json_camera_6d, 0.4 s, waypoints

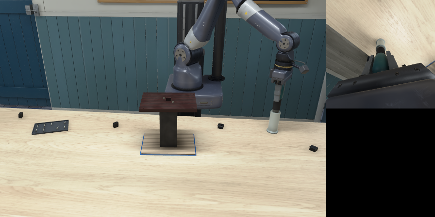R 468 -47 1228, 0 91 42, -60 34 -73, 35. Base. Camera 649, -1 -90 -43
{"arm": {"position": [0.468, -0.047, 1.228], "rotation": [0.802, 0.249, -0.544, -0.598, 0.340, -0.726], "gripper": 0.035}, "base": [0.000, 0.000, 0.000]}

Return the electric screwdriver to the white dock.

{"arm": {"position": [0.469, -0.048, 1.229], "rotation": [0.801, 0.252, -0.543, -0.598, 0.347, -0.722], "gripper": 0.056}, "base": [0.000, 0.000, 0.000]}
